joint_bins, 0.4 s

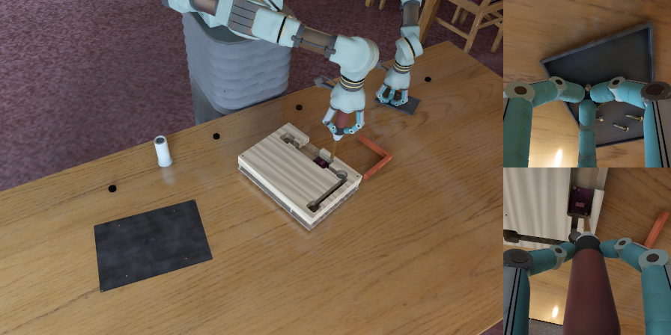R joints 103 -7 -117 43 -89 96 110, 615 39 215, 0 2 -100, 8 100 2, 26, tips 0 -22 145, 21 12 146, -15 9 143. L joints 90 66 -123 98 -114 67 147, 425 443 3, 0 0 -100, -66 75 0, 9, tips 0 13 133, 10 -6 133, -11 -6 133. Torso joints 349. Base. Camera 1208 -554 1002, -56 30 -77, 45 89 1

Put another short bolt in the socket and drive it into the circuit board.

128 127 128 126 128 129 127 20 128 128 128 128 128 128 128 128 128 126 127 128 126 129 126 128 10 128 126 128 126 129 128 130 129 128 128 128 128 128
